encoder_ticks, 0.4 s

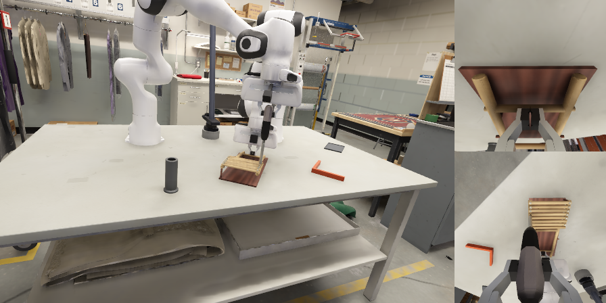R joints 8 20 31 105 -11 58 -99, 565 14 262, -2 1 -100, -61 -79 0, 27. L joints 45 21 -1 161 4 -15 2, 356 92 36, 19 -15 -97, 61 79 0, 2. Camera 1292 -425 406, -87 36 -33, 35 93 10
2145,2280,2397,3243,1924,2708,917,27,2562,2282,2034,3875,2099,1872,2073,2

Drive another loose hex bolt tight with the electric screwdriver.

2144,2287,2394,3252,1920,2690,917,0,2556,2296,2039,3870,2095,1867,2076,6
